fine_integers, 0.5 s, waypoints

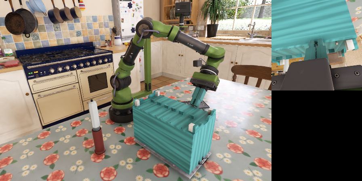R 389 105 194, 7 -63 -77, 99 11 0, 6. Camera 718 -415 500, -75 53 -39, 59 80 -5
38871,10520,19411,17059,19109,-6151,596

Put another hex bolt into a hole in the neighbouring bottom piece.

38914,10564,19213,17038,19098,-6171,0
